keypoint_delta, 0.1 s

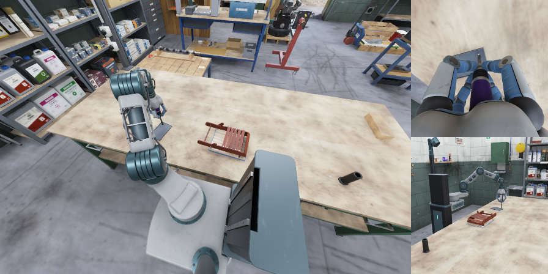R -318 665 673, 1 100 2, 100 -1 4, 21, tips 0 -20 155, 19 0 156, 0 20 155, -19 0 154. Base. Head -75 54. Camera 775, 0 81 59, 100 0 0

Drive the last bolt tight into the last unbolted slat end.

R497497502515500501485500500t501522487i461498470m503462471r535498475 B500500500
